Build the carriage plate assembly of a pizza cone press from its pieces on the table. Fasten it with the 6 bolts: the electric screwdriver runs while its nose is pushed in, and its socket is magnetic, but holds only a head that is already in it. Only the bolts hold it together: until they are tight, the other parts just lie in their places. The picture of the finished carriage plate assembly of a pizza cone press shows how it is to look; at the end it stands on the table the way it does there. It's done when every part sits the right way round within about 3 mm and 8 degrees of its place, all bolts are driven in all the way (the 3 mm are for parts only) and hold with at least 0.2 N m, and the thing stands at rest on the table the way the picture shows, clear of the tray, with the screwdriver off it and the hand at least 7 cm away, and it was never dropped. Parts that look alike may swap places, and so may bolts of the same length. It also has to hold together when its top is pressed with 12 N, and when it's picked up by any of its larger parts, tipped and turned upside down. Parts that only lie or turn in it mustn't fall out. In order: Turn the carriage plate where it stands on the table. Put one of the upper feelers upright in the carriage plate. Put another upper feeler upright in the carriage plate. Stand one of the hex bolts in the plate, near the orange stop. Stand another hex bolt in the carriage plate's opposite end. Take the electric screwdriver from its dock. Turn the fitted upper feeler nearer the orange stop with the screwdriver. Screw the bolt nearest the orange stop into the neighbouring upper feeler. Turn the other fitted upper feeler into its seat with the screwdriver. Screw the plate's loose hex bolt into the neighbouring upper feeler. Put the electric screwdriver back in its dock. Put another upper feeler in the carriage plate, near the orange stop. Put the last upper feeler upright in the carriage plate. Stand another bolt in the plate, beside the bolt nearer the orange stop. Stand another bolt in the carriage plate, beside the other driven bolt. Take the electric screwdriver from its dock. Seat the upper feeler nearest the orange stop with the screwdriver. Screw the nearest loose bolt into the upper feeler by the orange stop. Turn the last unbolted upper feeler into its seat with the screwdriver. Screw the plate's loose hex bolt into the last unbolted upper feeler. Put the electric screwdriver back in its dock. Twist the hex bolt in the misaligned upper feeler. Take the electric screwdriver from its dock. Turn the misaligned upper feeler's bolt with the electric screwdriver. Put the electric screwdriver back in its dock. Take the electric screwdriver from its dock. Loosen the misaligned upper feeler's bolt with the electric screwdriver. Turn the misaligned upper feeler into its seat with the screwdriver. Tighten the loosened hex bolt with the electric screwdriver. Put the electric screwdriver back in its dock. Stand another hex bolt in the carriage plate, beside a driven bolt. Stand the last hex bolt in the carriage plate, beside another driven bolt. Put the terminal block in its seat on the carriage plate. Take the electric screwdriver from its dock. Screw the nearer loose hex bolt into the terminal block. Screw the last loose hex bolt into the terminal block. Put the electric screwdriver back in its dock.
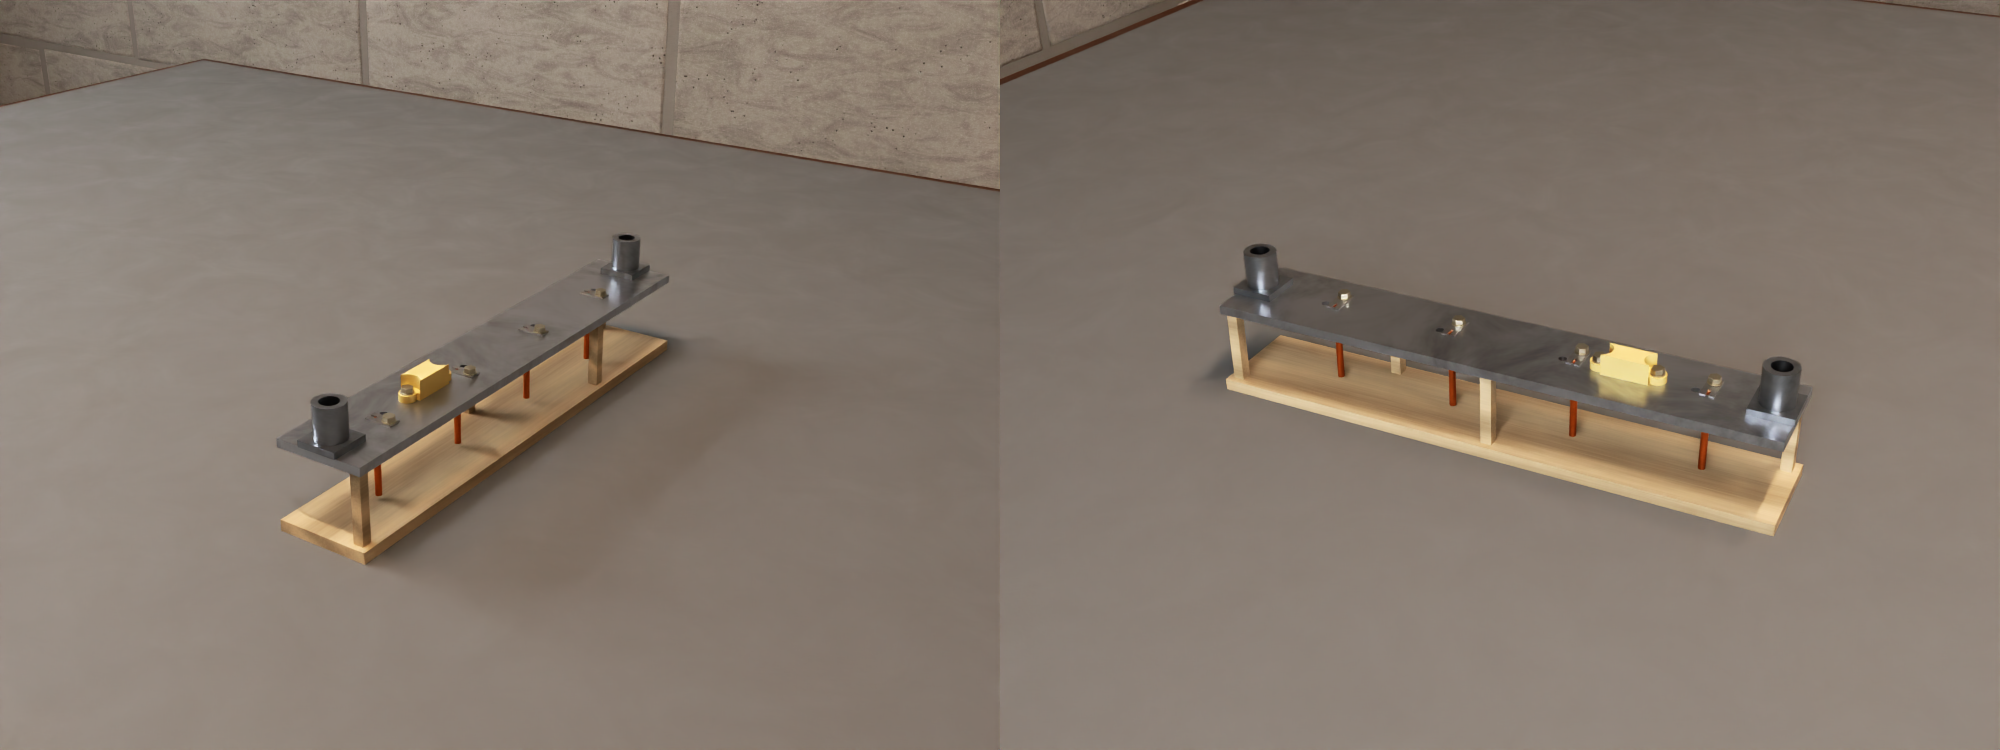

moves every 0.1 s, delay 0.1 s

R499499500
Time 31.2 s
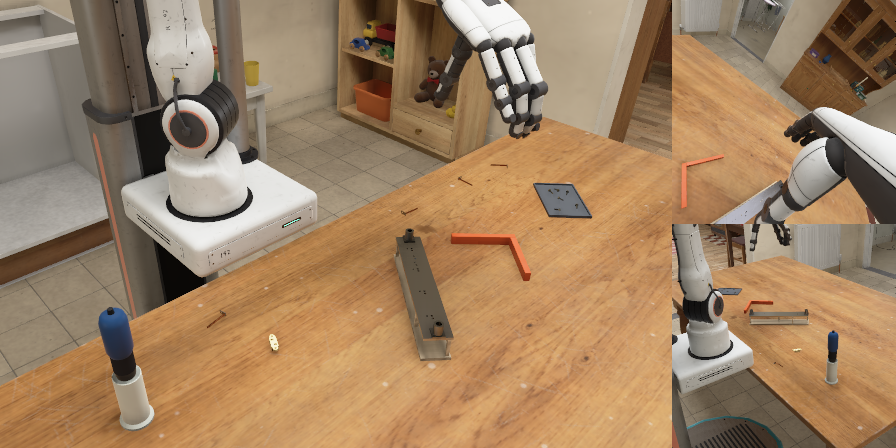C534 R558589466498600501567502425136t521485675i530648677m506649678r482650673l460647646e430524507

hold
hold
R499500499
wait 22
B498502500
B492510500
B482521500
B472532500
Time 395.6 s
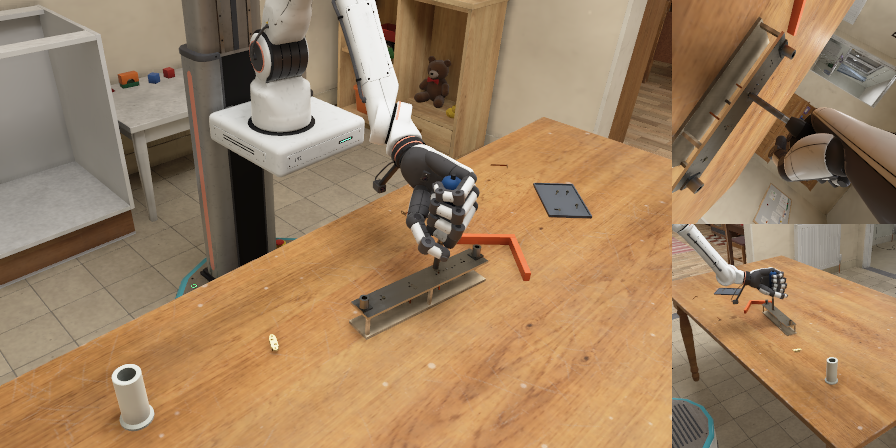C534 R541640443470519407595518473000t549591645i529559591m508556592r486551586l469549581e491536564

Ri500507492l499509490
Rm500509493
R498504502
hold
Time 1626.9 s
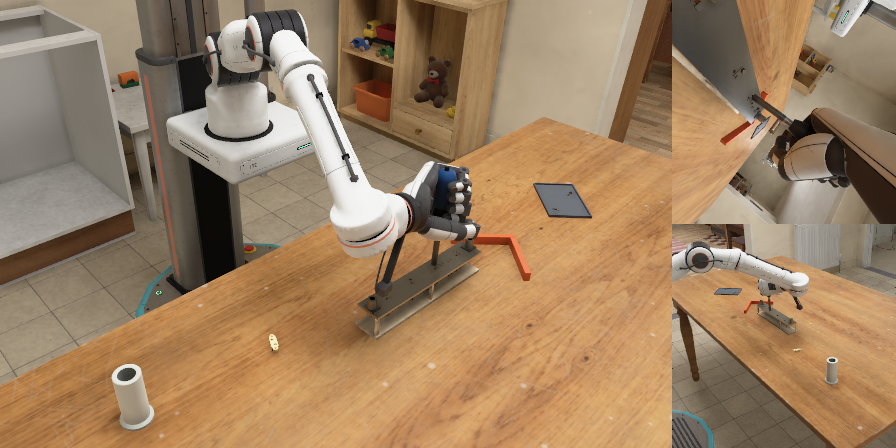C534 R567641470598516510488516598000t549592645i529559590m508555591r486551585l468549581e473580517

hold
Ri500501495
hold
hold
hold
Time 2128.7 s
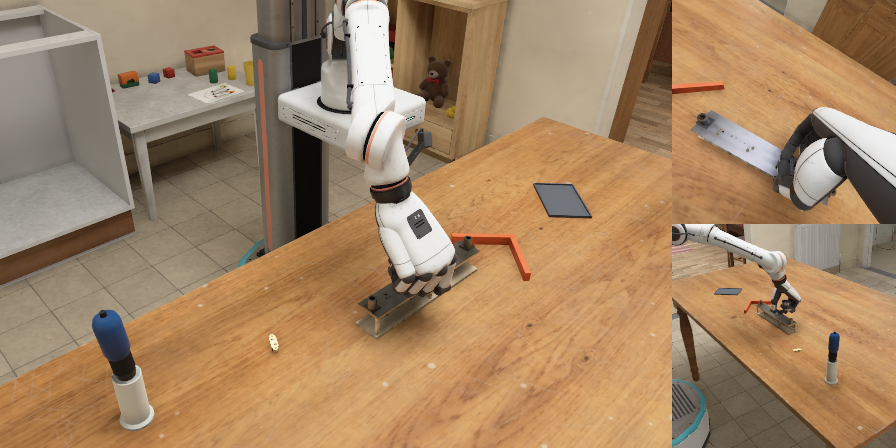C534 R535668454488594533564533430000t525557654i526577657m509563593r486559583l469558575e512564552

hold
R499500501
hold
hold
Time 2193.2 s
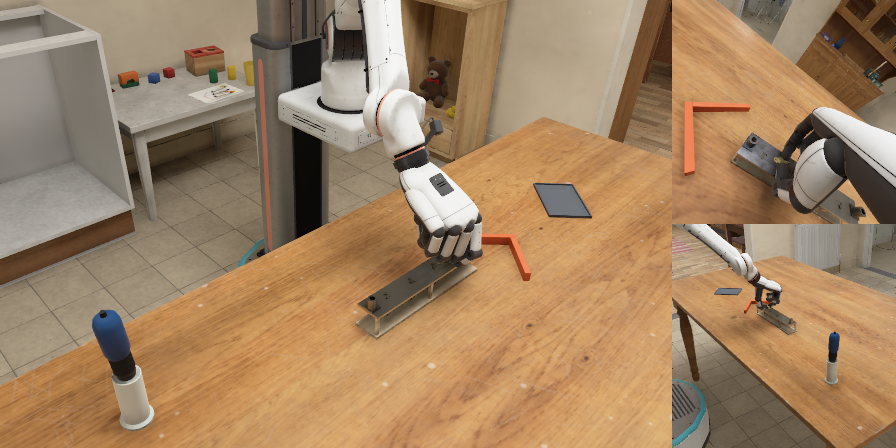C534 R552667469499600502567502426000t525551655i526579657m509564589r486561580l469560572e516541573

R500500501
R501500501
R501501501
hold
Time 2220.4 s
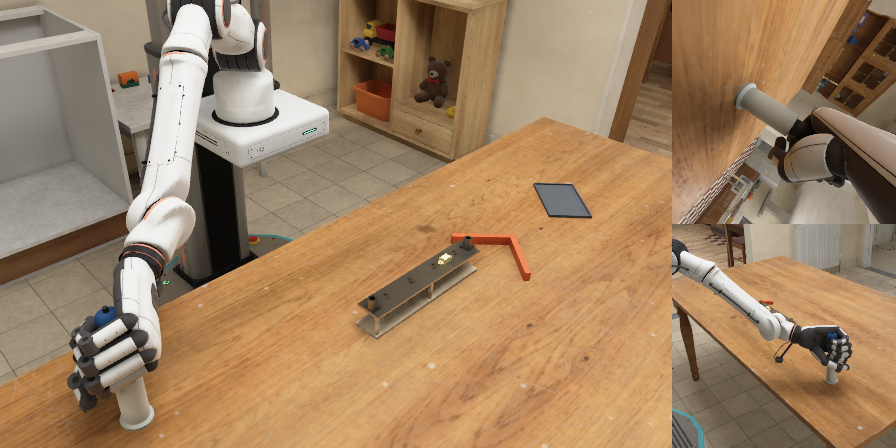C534 R413651377428520433570513429000t549590647i529557593m507555597r486550592l470549589e438569528

R502490503i500504494r499504489l500506486
R502486503m501504489r499505488l500506485
R502484502i500505494m501505489r499505488l500507484
R501482502m500505488r499506487
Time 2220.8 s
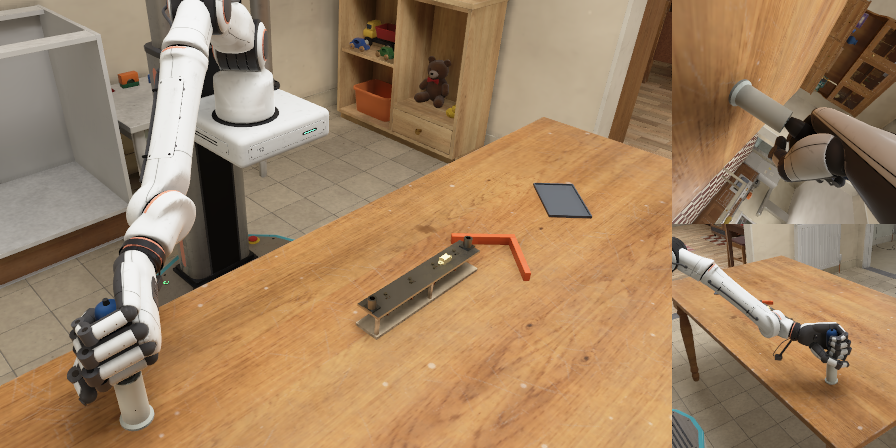C534 R413648378428519433570513429000t549591646i529557591m508555595r486550591l470548588e438568529

R501478501i500506495m500506488r499507486l500508484
R500473501i500506495
R500468502i500507495m500507488r499508485l500508483
R500466503m500508488
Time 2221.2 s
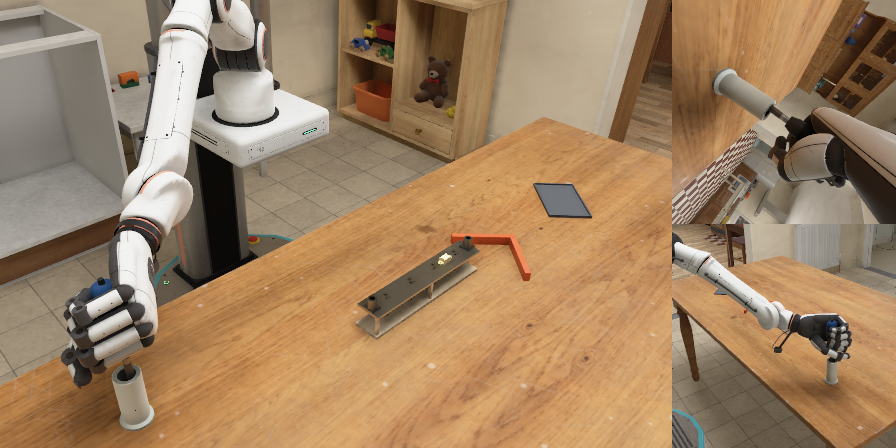C534 R413639377429519433570513430000t549591646i529557591m508555595r486550590l470548587e438563531

R501467504m500508487r499507485l500507483
R501472504i501508494l500507482
R501479503m500509487
R499487502r499507485l500507482
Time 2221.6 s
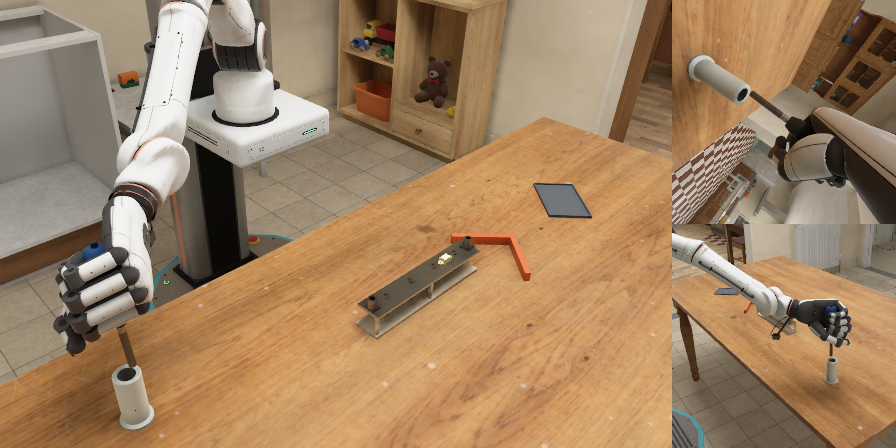C534 R414626378429519433570513430000t549591645i529558591m508555594r487549589l471548587e439556536

Ri501509494l500507481
hold
R500498501
R500498501501500499500r498508485
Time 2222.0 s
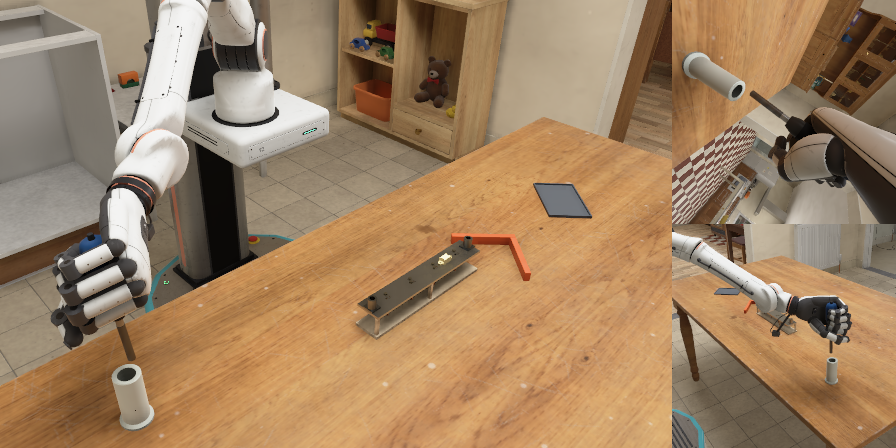C534 R413624378429520433570513430000t549591645i530558590m508555594r487549589l471547586e439555537

Ri500509495
Rm499509487l500507481
hold
Rl500507480
hold
Ri500510495r499507484
Rm499509488
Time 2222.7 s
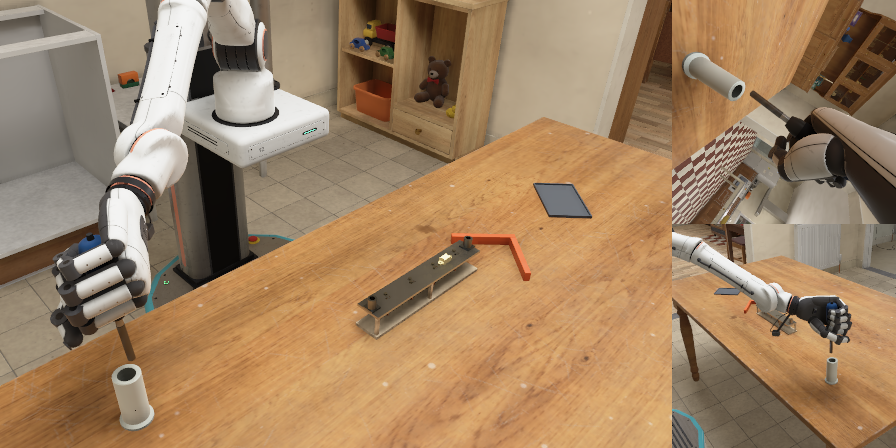C534 R413624378429520433570513430000t549591645i529558590m508554594r487549589l471547586e439555537

hold
hold
Rr498508485
hold
Rl499507480
hold
hold
hold
Ri501510496
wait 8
Rl498507480
hold
hold
hold
hold
Rl499507480
hold
R501497502
R503494502
R509493505501499499500m500510489
R520497511502498499500
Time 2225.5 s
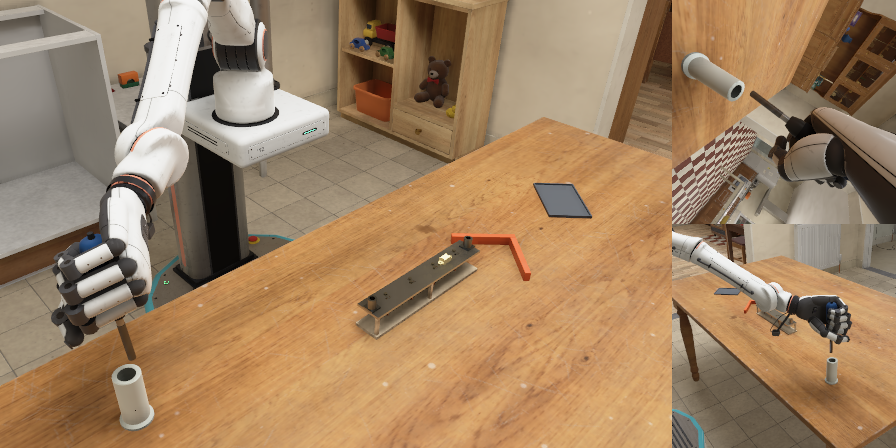C534 R414624378429520433570513430000t549591645i529558591m508554594r487549589l471547586e439555537

R531501517502496500500
R540501521502495500500
R543502523503495500500
R545502523502495500500
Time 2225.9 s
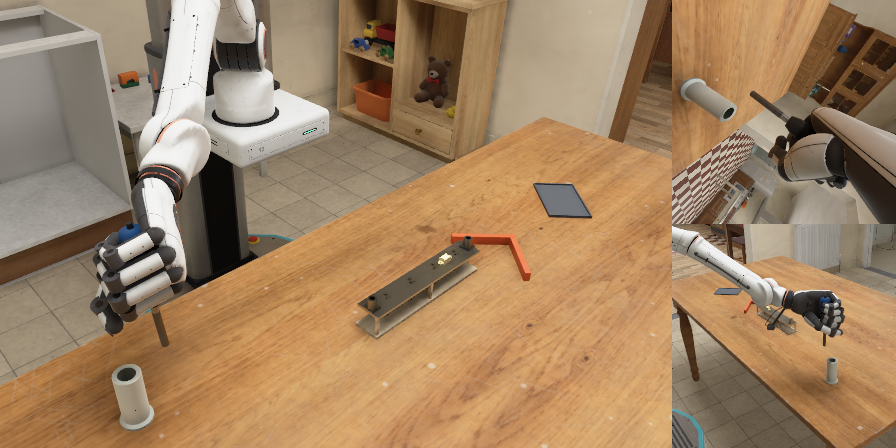C534 R426624385433522429574515434000t549592645i529558591m508555594r487549589l471547586e443549542

R545503523502495500500m499509488
R544502524502494500500
R543501524502494500500
R544502523502494500500i500510495
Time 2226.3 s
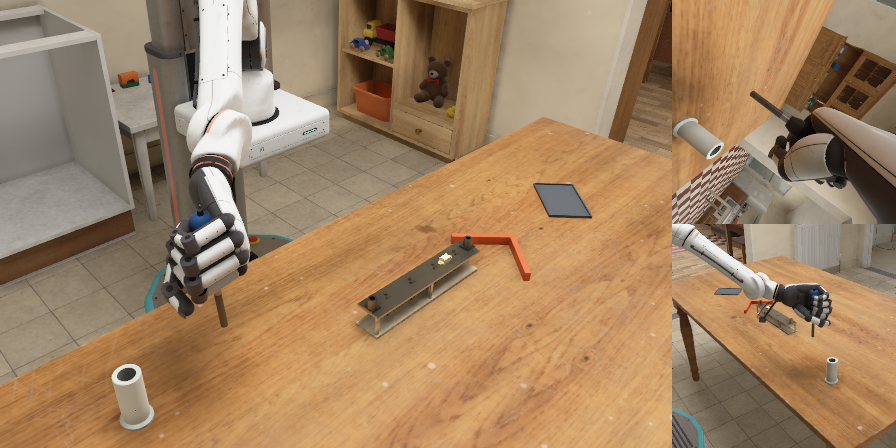C534 R444626393438522425578517440000t549592645i529558591m508555594r487549589l471547586e449543548

R545502523501493500500
R544502523501493500500
R543501523501493500500
R543501523501493500500
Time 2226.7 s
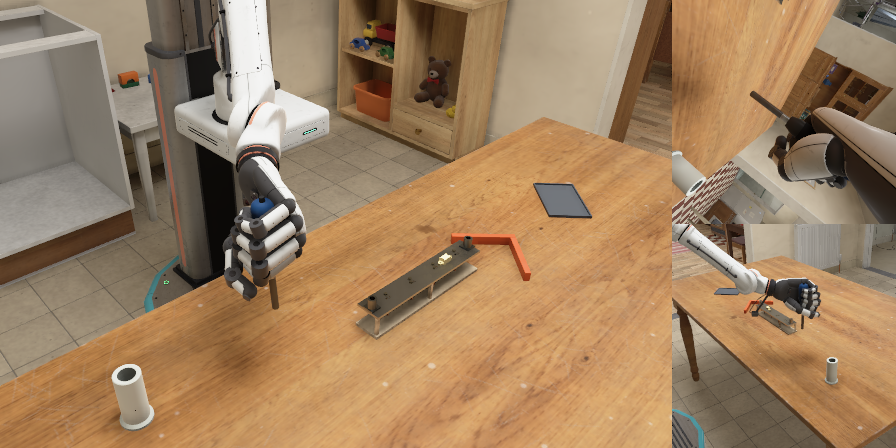C534 R464627403446522419584518449000t549592645i529558591m508555594r487549589l471547586e454539553

R544501523501493500500
R545502524501493500500
R544501524500493500500
R543501524500493500500
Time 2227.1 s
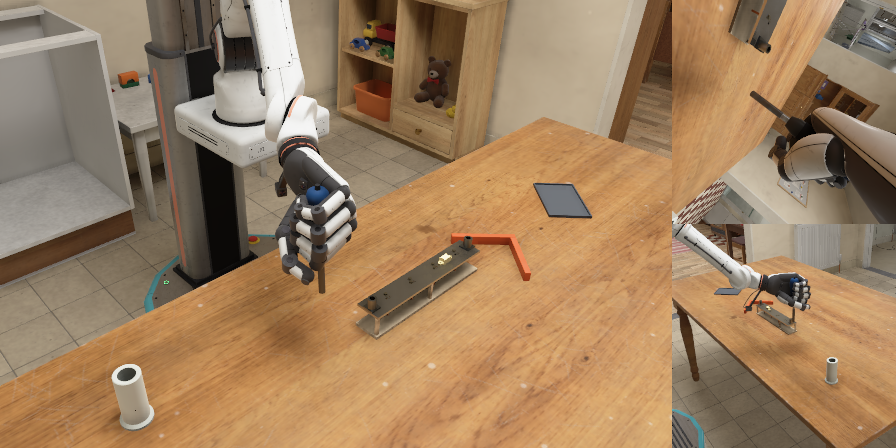C534 R487628414455522413589520459000t549592645i529558591m508555594r487549589l471547586e459537558

R542500524500492500500
R543502525500492500500
R543504524500492500500
R544502523500492500500
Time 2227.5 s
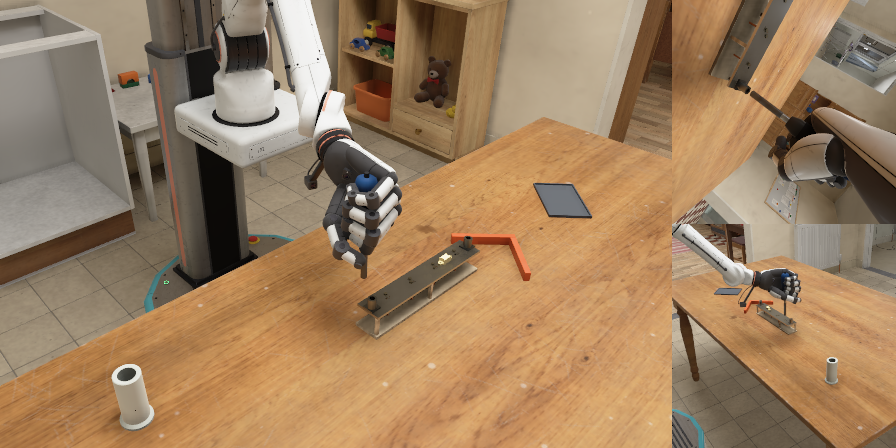C534 R506630425465520409593520469000t549592645i529558591m508555594r487549589l471547586e464535562

R543501523500492500500
R542500523499492499500i501510495
R539500524499492499500
R535501523499493500500
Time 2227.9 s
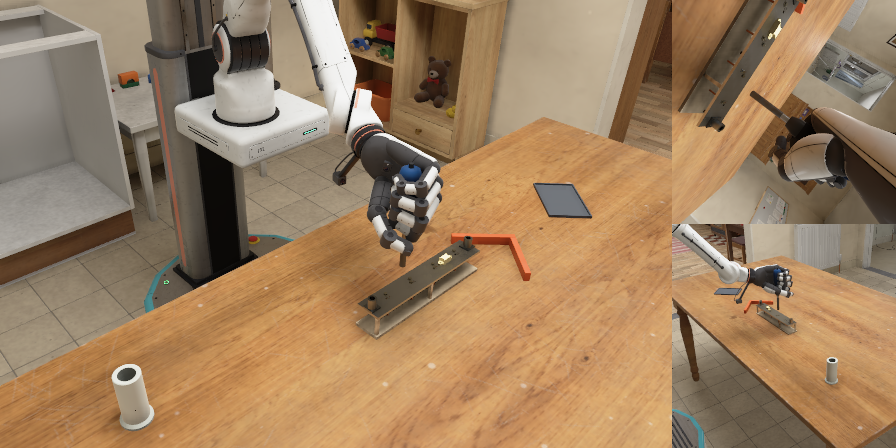C534 R526631435476518405596520479000t549592645i529558591m508555594r487549589l471547586e469535565

R529501520500494500500
R523503516500495499500
R516503511500496499500r498508486
R508504505
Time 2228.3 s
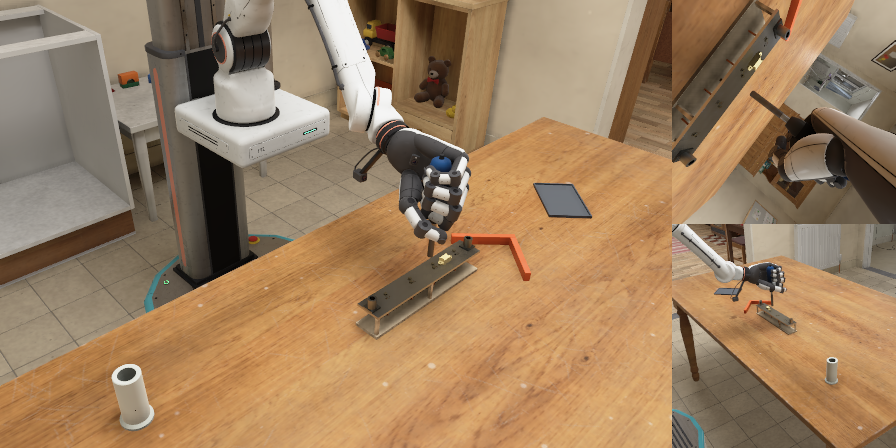C534 R541632444484516403597520487000t549592645i529558591m508555594r487549589l471547586e473536567

R502502501
Rl500507480
hold
R499498501502499500500
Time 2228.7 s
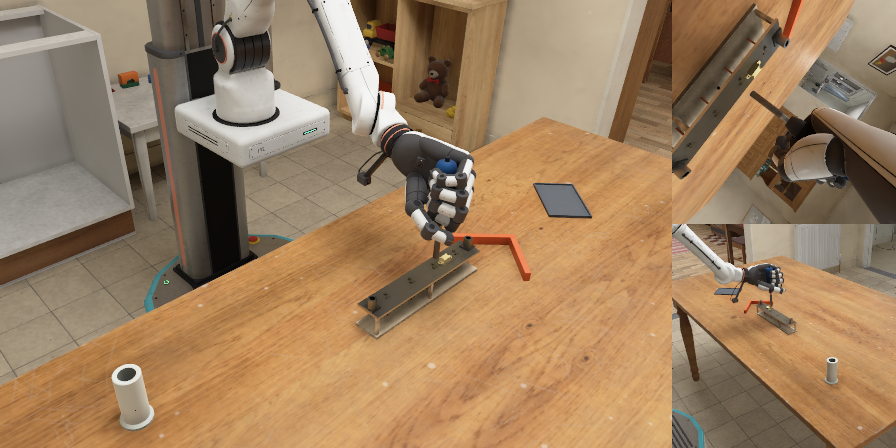C534 R543633445486516402597520489000t549592645i529558591m508555594r487549589l471547586e474537566

hold
R500498500l499507480
hold
hold
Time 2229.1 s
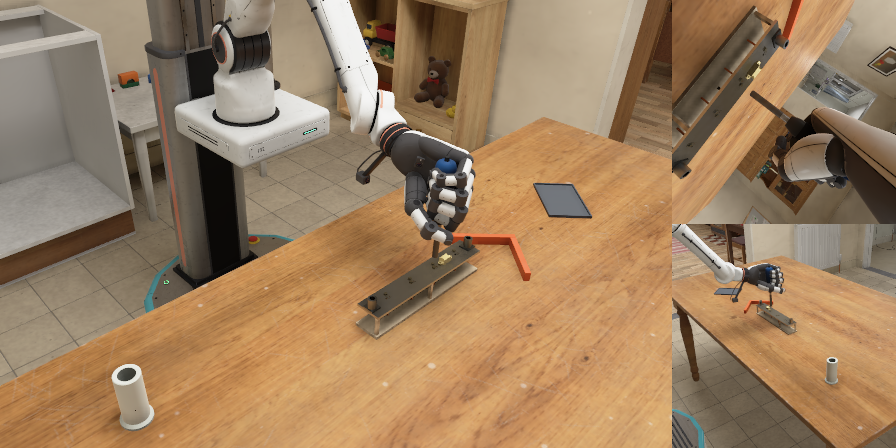C534 R543633445487517402597520490000t549592645i529558591m508555594r486549589l471547586e474536566

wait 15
Rl498507480
hold
hold
hold
hold
Rl499507480
hold
R499500501
R500503500
R500507500
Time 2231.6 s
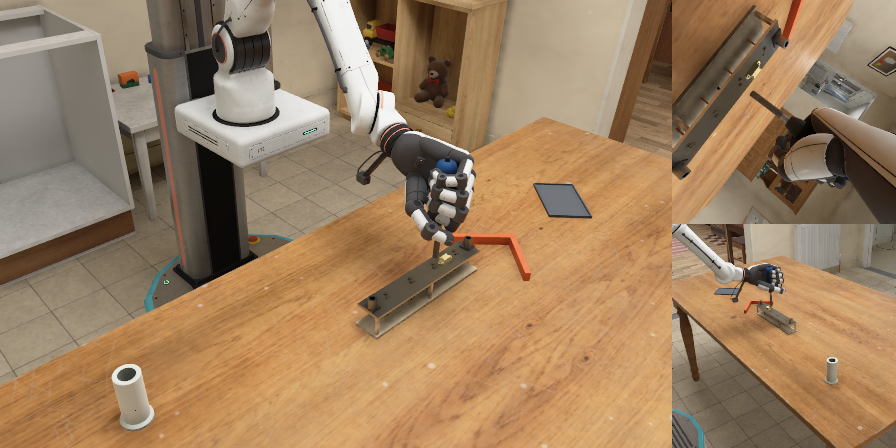C534 R543634445487517402598520490000t549592645i529558591m508555594r486549589l471546585e474536566

R501510500501500501500
R500509501
R500505500
R499503500
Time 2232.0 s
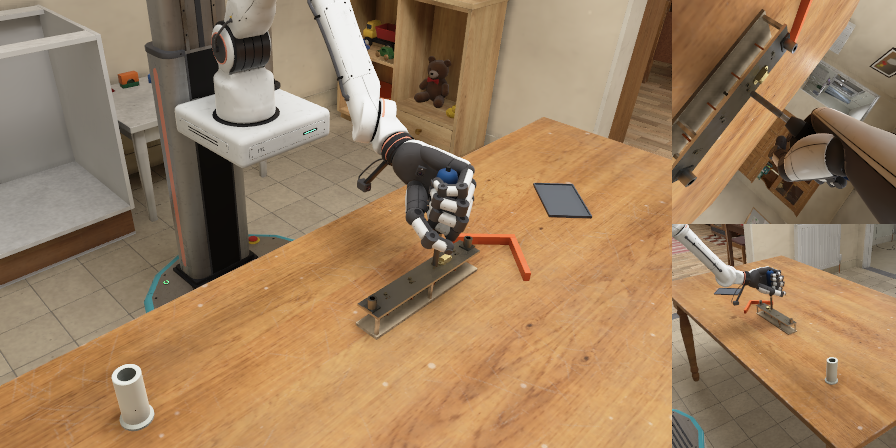C534 R544638444486517402597521490000t549592645i529558591m508555594r486549589l471546585e476538564

hold
R499500501
hold
Ri501510496
Rm499509487
hold
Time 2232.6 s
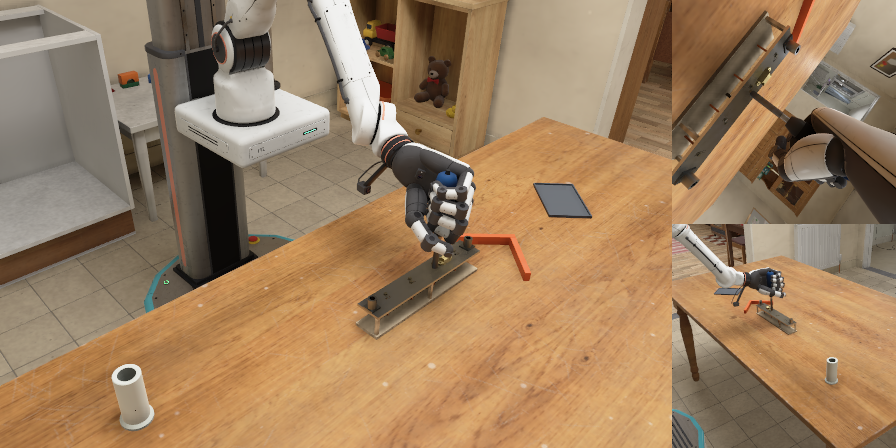C534 R543639444487517402597521490000t549592645i529558591m508555594r486549589l471546585e476539564

hold
R498498502m499509488
hold
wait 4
R499499501
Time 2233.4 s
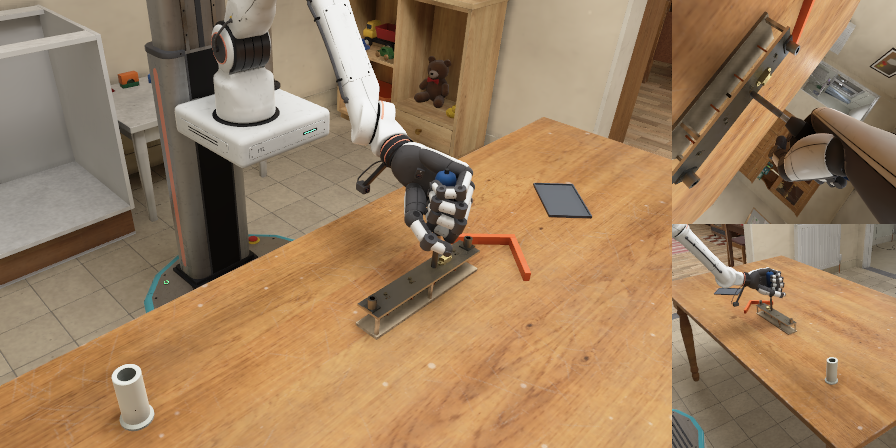C534 R543639445487517402597521490000t549592645i529558591m508554594r486549589l471546585e476539564

R499501501
R499503501
R499504500
R499504499i500509495
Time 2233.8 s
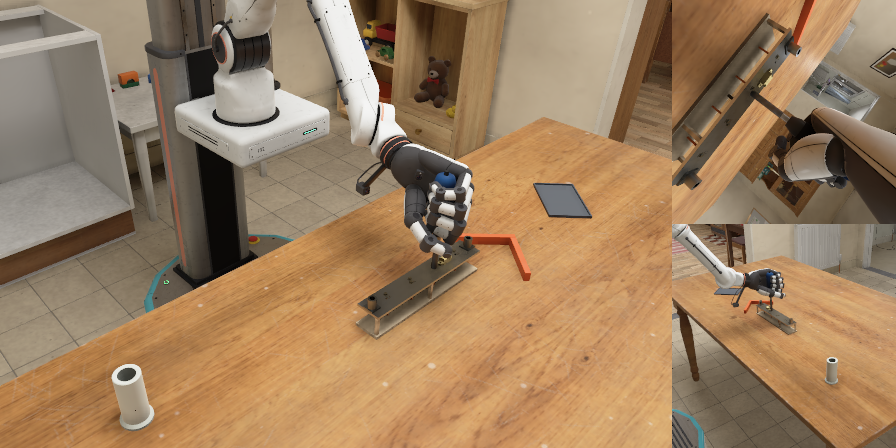C534 R543640445487517402597521490000t549592645i529558591m508554594r487549588l471546585e476539563

R499504499l499508480
hold
R498502500499501500500
hold
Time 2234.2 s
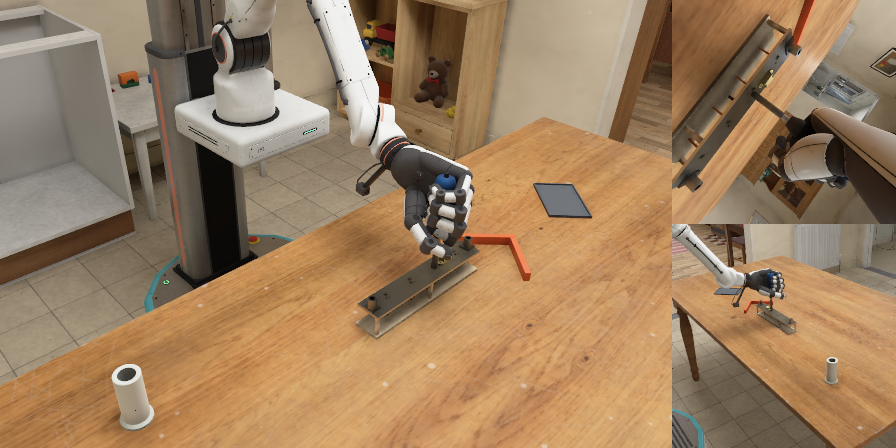C534 R543641444487519403597521491000t549592645i529558591m508554594r486549588l471546585e476539563

R499503500
hold
R498502501m500510489
hold
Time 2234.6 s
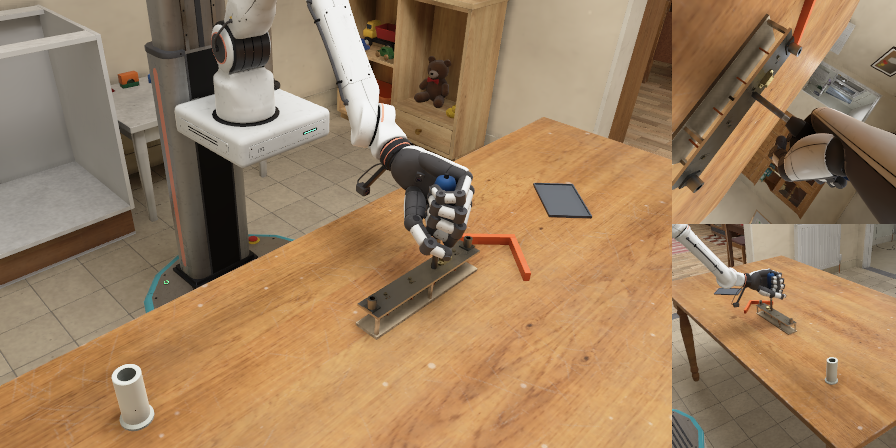C534 R543641444487519403597521491000t549592645i529558590m508554594r486549588l471546585e476539563

Rl499508481
R499503502
hold
R500503501
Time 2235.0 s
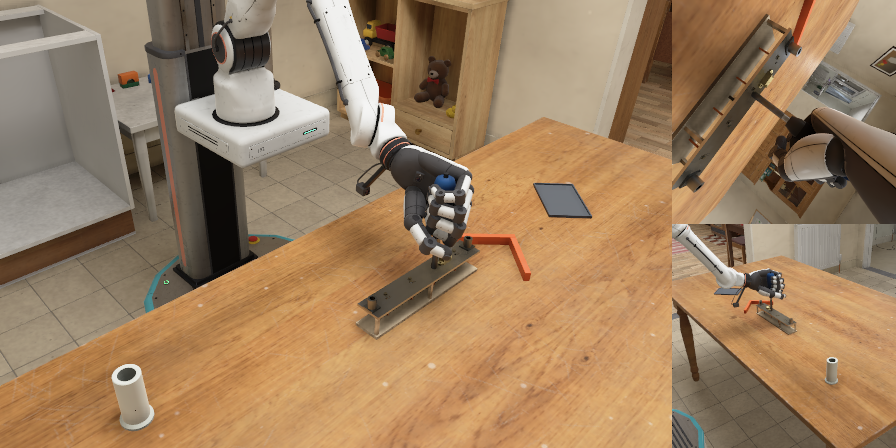C534 R543641444486519403597521490000t549592645i529558591m508555594r486549588l471546585e476539563

hold
hold
hold
R499503500
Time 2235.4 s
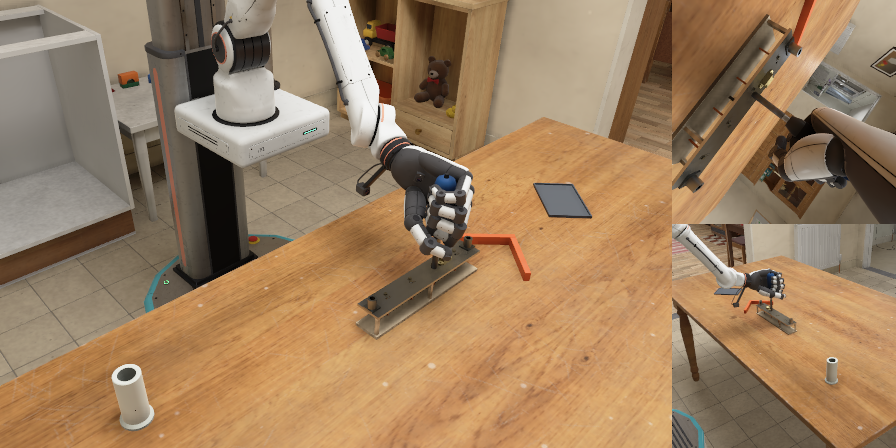C534 R543641444487519403597521491000t549592645i529558591m508555594r486549588l471546585e476539563

hold
R499502501
Rl499507481
hold
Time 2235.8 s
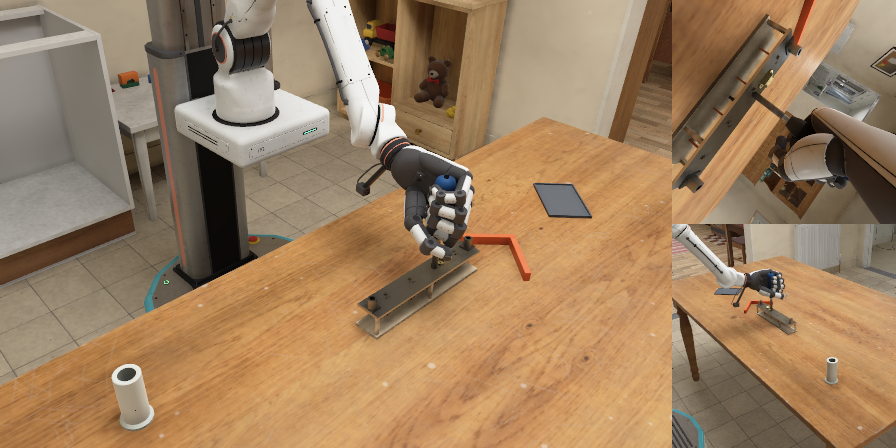C534 R543641444487519403597521491000t549592645i529558591m508555594r486549588l471546585e476539563

Rm499510489
Ri501509495
hold
hold
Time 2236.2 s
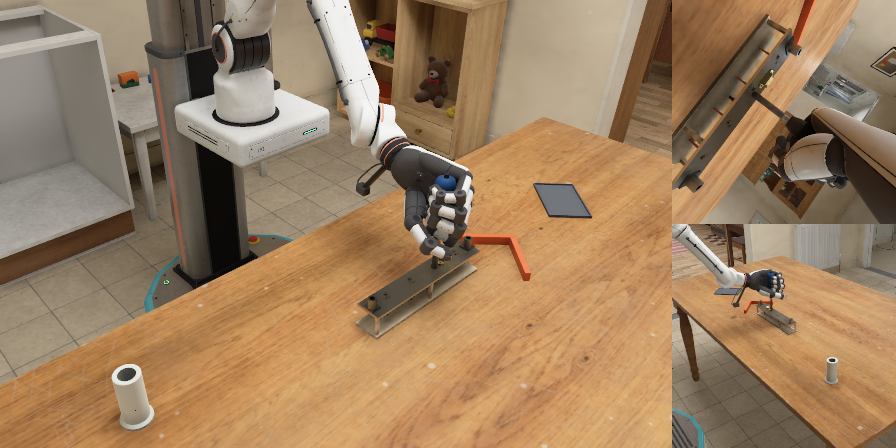C534 R543641444487519403597521491000t549592645i529558591m508555594r486549588l471546585e476539563

hold
hold
hold
R499501501r499508487
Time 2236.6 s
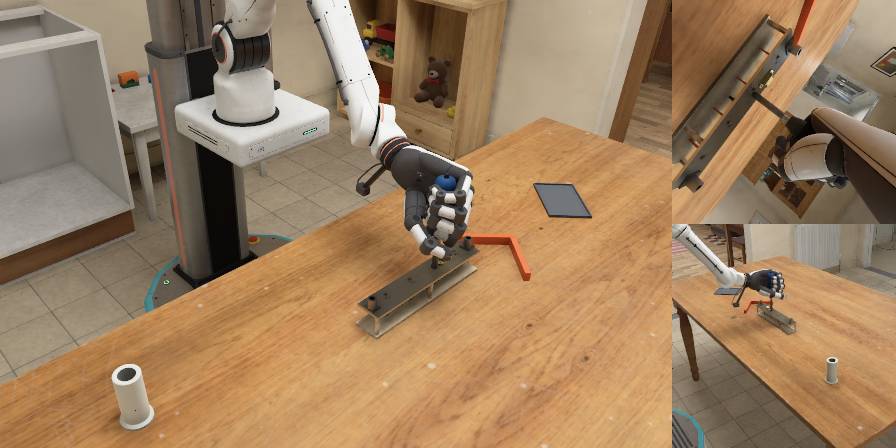C534 R543641444487519403597521491000t549592645i529558591m508555594r486549588l471546585e476539563

R498500501
R498499501
R499498501l498507481
R499496501
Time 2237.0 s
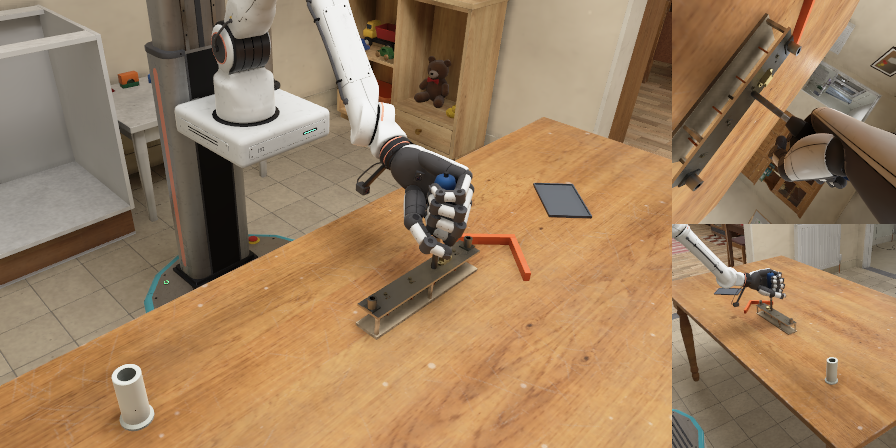C534 R543640444486519403597521490000t549592645i529558591m508555594r487549589l471546585e476539563

R499495501
R500492500
R500490500i500509495
R500487500r498508487
